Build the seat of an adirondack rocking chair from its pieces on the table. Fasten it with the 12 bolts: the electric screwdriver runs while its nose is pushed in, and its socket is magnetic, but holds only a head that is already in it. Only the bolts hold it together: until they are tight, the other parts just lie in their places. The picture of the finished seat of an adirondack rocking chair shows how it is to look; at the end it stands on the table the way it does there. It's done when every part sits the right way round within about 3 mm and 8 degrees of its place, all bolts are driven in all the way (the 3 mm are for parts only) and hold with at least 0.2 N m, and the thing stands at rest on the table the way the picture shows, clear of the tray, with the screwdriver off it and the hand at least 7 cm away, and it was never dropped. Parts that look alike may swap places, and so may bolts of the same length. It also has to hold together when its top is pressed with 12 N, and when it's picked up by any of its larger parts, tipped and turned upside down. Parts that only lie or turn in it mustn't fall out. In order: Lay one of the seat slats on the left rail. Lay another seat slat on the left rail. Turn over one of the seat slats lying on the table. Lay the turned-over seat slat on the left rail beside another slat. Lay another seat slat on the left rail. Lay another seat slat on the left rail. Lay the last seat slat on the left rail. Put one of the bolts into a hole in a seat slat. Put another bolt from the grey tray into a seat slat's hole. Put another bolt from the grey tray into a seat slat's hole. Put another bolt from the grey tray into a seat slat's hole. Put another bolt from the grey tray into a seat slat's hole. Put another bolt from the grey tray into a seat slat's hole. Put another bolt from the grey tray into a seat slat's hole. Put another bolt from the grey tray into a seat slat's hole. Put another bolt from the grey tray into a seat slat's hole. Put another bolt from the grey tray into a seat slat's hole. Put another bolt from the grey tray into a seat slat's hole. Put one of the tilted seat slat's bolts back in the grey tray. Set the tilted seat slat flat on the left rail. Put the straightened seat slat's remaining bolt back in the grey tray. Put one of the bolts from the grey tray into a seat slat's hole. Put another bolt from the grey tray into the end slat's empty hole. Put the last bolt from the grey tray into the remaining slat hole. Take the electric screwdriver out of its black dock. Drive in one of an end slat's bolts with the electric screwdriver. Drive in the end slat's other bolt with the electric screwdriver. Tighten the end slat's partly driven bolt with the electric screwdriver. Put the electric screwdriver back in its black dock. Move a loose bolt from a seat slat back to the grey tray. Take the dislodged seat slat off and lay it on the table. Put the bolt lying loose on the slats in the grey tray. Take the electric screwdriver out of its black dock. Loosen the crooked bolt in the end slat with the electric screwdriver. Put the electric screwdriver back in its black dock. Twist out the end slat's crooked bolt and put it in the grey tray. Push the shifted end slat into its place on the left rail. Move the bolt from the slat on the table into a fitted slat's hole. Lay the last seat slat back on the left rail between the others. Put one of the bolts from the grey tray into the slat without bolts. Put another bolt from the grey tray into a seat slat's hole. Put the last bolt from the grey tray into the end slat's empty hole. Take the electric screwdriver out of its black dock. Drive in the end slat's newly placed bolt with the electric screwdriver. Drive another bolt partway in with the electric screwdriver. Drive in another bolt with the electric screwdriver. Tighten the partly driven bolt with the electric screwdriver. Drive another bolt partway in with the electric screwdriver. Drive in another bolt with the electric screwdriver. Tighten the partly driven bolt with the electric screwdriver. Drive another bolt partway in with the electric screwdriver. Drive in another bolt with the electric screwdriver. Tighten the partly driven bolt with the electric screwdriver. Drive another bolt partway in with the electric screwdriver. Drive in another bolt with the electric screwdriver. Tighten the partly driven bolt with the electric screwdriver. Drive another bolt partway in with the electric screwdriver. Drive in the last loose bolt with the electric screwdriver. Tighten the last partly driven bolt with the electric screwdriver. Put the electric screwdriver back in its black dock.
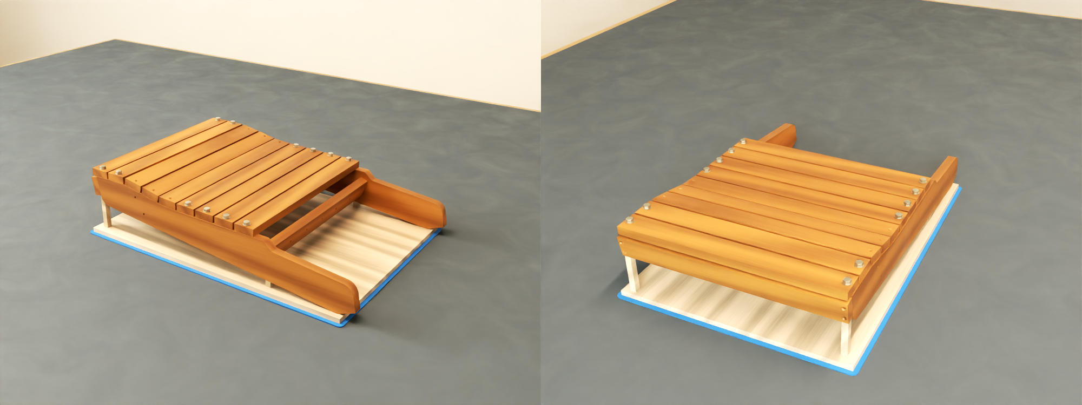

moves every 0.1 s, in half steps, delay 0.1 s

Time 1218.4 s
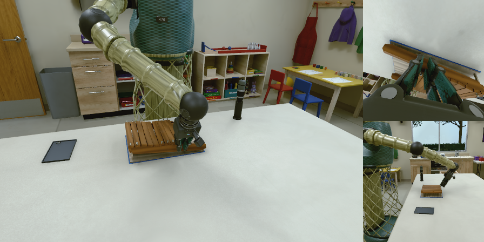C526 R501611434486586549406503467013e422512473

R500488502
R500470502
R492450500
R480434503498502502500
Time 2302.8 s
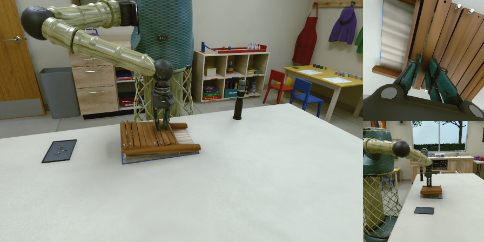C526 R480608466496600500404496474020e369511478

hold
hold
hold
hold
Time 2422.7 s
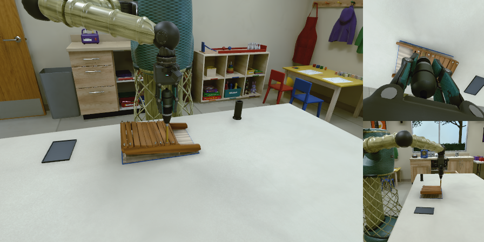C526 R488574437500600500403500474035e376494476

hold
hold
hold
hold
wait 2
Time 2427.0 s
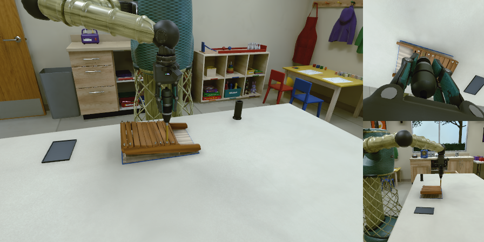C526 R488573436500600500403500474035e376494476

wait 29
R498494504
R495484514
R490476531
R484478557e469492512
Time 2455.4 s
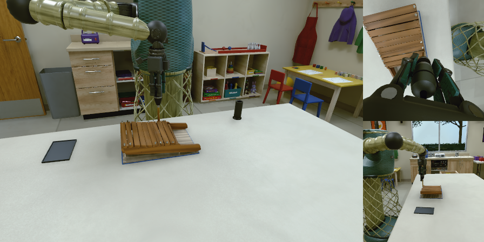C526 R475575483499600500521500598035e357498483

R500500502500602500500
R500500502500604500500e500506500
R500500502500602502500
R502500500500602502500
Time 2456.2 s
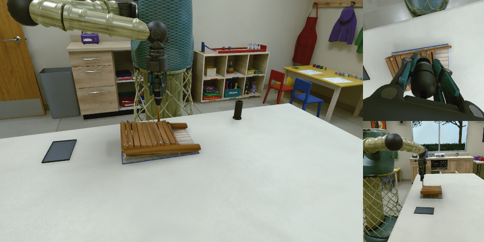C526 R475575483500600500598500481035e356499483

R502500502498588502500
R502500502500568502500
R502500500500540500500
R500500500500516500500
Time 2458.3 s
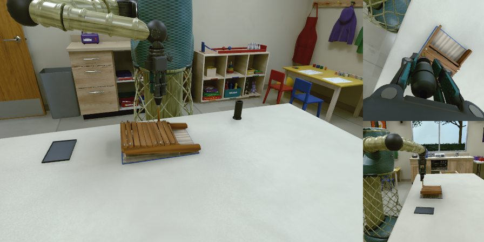C526 R475575483500600500554500416035e356500483

R502488502
R502486500
hold
hold
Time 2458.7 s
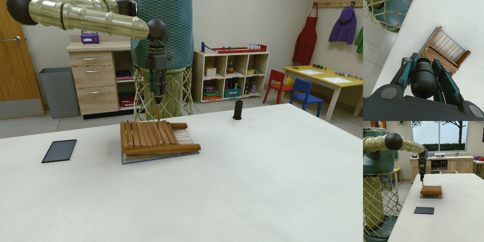C526 R475574483500600501556500417035e356499483

hold
hold
hold
R500498502500490500500
R500498500500468500500
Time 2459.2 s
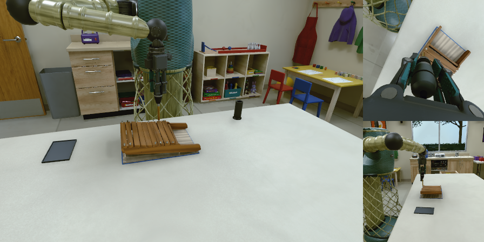C526 R475574483500600501556500417035e356499483

R500498500500444500500
R500496500500420500500e500498500
R500496502500404500500
R500498500500400500500e500498500
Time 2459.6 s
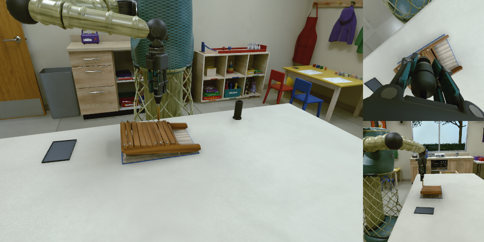C526 R475573483500600501588500453035e356498483

R500498500500398500500
R500498500500398500500
R500496500500398500500e500496500
R500498500500398500500
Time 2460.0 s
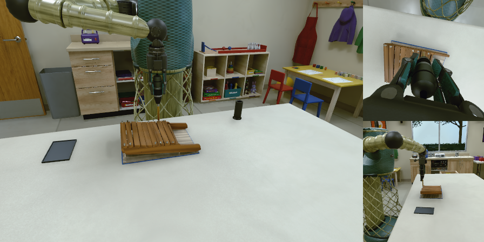C526 R475574483500600500598500518035e357496483

R500498500500400500500
R500498500502398500500e500498500
R502496500502398500500
R500498500500398500500
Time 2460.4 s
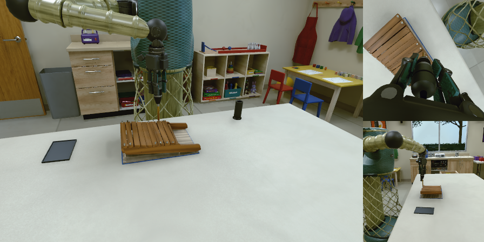C526 R475574483499600500550500587035e357496483

R500498502500398500500e500498500
R502496500500398500500
R502498500500398500500
R502498500500398500500e500498500
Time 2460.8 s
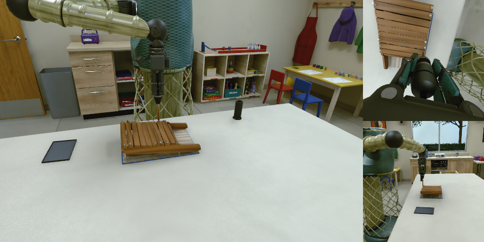C526 R475574482500600500476500597035e357495483

R502496502500398500500
R500496500502398500500
R500496500502398500500e500496500
R502500502500398500500
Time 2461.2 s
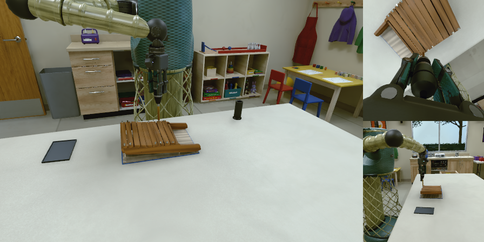C526 R475574482500600500421500561035e357494483

R502500502500398500500e500498500
R500498502500398500500
R500496500500400500500
R500494500500400500500e500496500
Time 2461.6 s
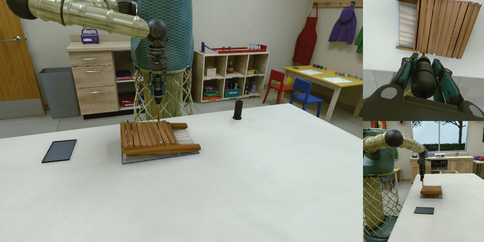C526 R475574483500600500402500480035e357494483

R502498502500398500500
R500498500500402500500
R500498500500422500500e500500500
R500496502500444500500
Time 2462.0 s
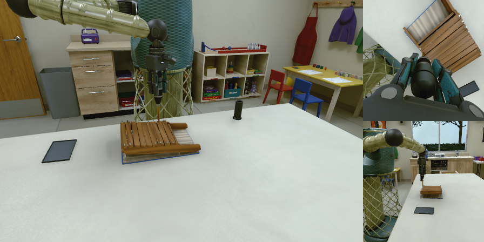C526 R475574482500600500440500420035e357493483

R500500502500472500500
R502502502
R502502500
R500502500
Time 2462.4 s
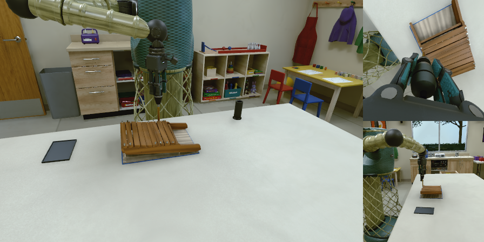C526 R476574483500600500456500410035e357493483

R498500502
R498498502
R498496500
R500496498
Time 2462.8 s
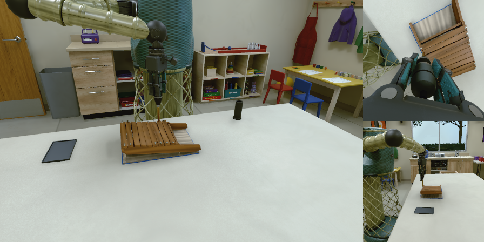C526 R475575483501600500456500410035e357494483

R502496498
R504496500
R506496500
R504496502
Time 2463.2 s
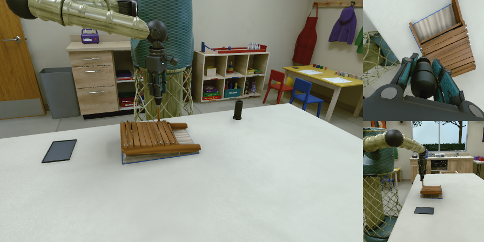C526 R475575482500600500456500410035e357494483

R502496504
R498498506
hold
R498498502
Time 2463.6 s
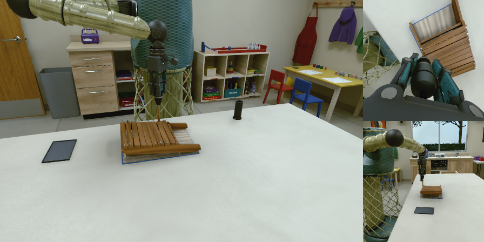C526 R476575483500600500456499410035e358493483

R498498498
hold
R502498498
R502500500
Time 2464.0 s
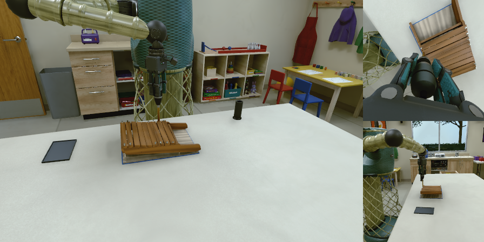C526 R475575483501600500456500410035e357493483

hold
R500500502500506500500
R500500502500526500500
R500500500500552500500e500508500
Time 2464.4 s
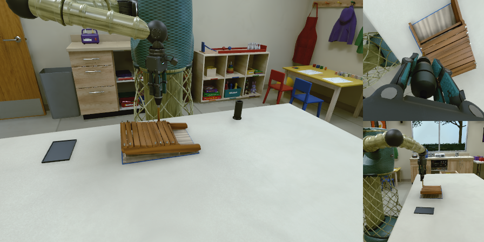C526 R476575483500600500454500411035e358493483

R502500500500578500500
R502500500500594500500
R500500500500602500500e500506500
R500500500500602500500
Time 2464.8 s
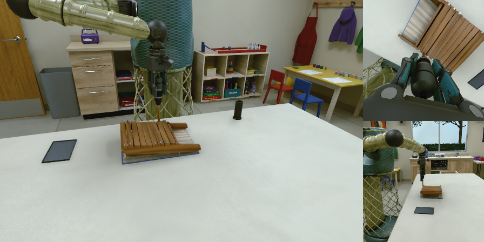C526 R476575483500600500411500455035e358494483

R500500498500602500500e498510500
R500500500500602500500
R500500500500602500500
R500500500500602500500e498506500
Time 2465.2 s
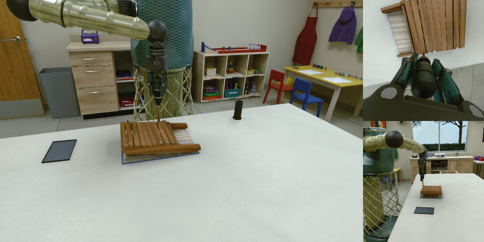C526 R475575482500600500404500530035e357495483

R500500500500604500500
R500500500500604500500
R500500502498604500500e498510502
R500500502498604500500
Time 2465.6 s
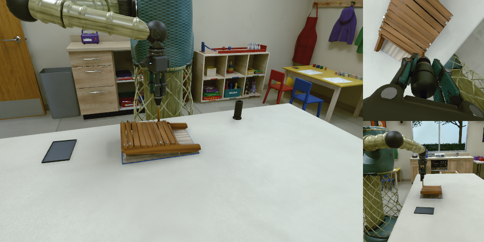C526 R475575482500600500452500588035e357496483

R500500502500604500500
R500498500500602500500e498506500
R502500502500602500500
R500500502500604500500
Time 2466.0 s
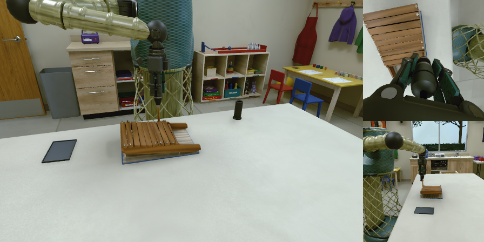C526 R475575483500600500527500596035e357497483

R500500502500604500500e498510502
R500500502500604500500
R500500502500602500500e498510500
R500498500500602500500
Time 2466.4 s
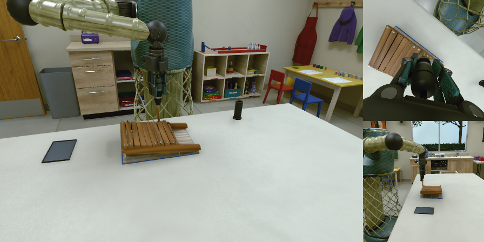C526 R475575483500600500587500550035e356499483

R502500500500602500500
R502500500500602500500e500510500
R502500500500602500500
R500500500500602500500e500510500
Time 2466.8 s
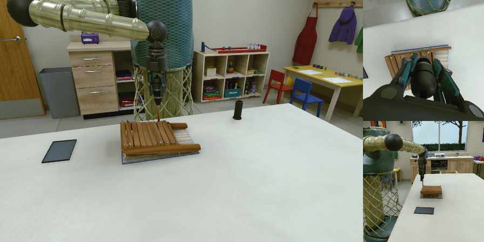C526 R475575483500600500599500485035e356500484

R500500502500600500500
R500500502498584500500
R502500500500562502500e502506500
R502500500500534502500
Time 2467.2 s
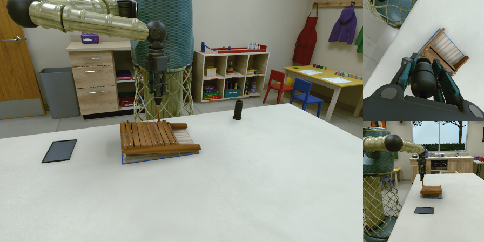C526 R475575483500600500561500421035e356501484

hold
hold
hold
hold
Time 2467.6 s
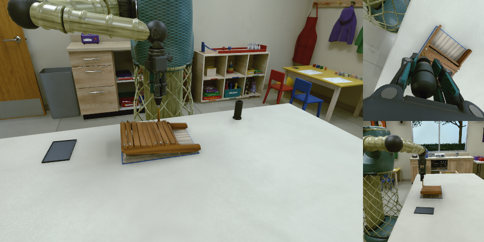C526 R475575483500600500553500415035e356502484

hold
R500500500500500500500
hold
hold
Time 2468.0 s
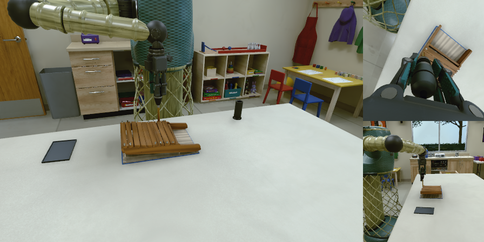C526 R475575483500600500553500415035e356502484

hold
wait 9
R502498500500496500500
R502494500500494500500
R500490500
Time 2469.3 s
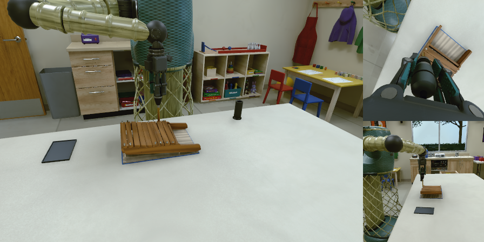C526 R475575483500600500555500416035e356502484

R500486500
hold
hold
hold
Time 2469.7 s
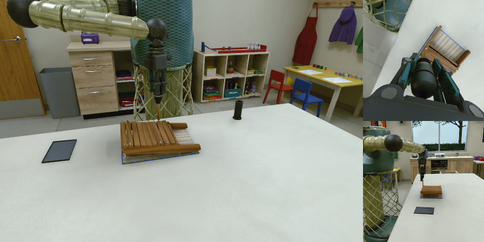C526 R475574483500600500556500417035e356501484

hold
hold
R502496502500498500500
R502496502500482500500
R500498502500460500500
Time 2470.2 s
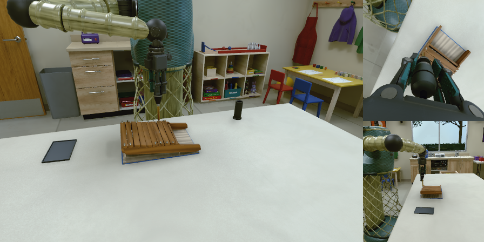C526 R475574483500600500556500417035e356501484

R500498500500432500500e500496500
R498498500500410500500
R500498500500402500500e502494500
R500496500500400500500
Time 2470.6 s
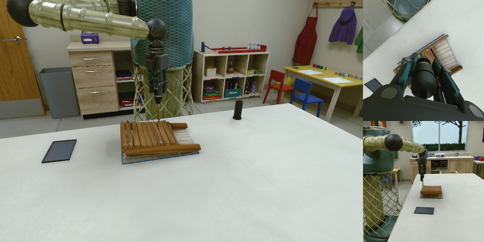C526 R475574483500600500588500452035e356500484

R500496500500398500500
R500496500500398500500e502492500
R500498502500398500500
R500498500500398500500
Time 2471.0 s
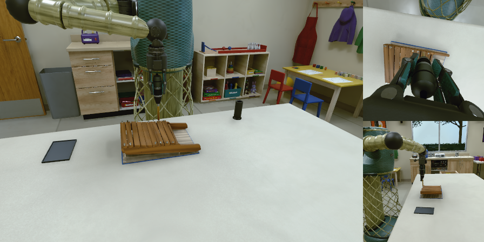C526 R475574483500600500599500516035e356498483

R502496498500398500500e502492498
R502498500500398500500
R502498500500398500500e502494500
R500500502500398500500
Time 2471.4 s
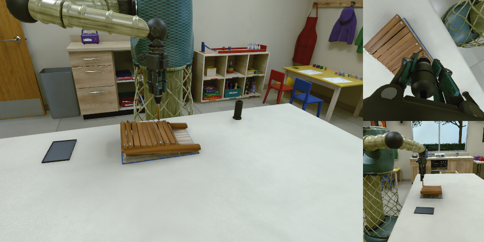C526 R475573482500600500552500585035e357496483

R500496500500398500500
R500494498500398500500e502492498
R502498500500398500500
R502498500500396500500
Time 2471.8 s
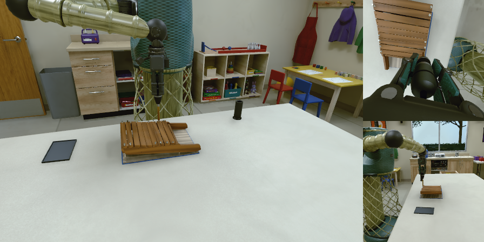C526 R475574482500600500488500599035e357495483

R500500502500398500500e502498500
R500496502500398500500
R500498502500398500500e502496500
R502498500500398500500
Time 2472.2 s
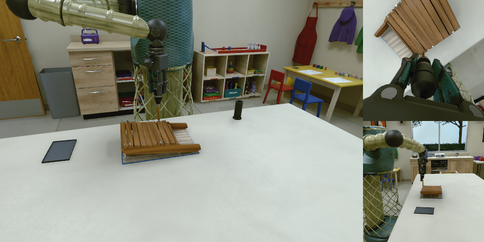C526 R475574482500600500416500555035e357494483

R502498500500400500500e504494500
R500498502500400502500
R500496502500398500500e502496500
R502494500500396500500
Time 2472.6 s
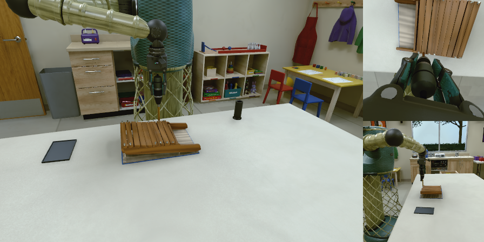C526 R475574482500600500400500492035e358492483

R502498500500398500500e502496500
R500500502500412500500
R500496502500430500500
R500496500500456500500
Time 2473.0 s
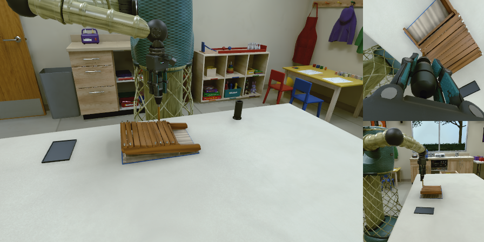C526 R476574483500600500434500425035e358492483

hold
R502502500500496500500
R500502500
R498502502
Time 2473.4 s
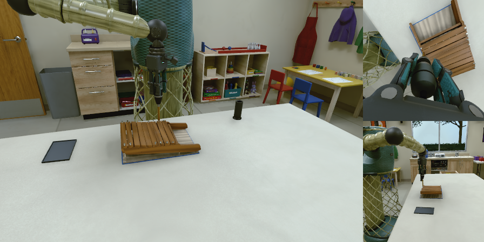C526 R476574483500600500456500410035e358491483

R498500504
R498498502
R500498498
hold
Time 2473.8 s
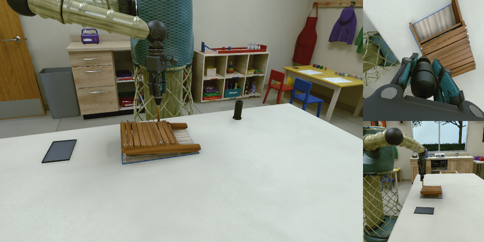C526 R475575483501600500456500410035e357491483

R504496498
R504496500
R504496502
R504496504
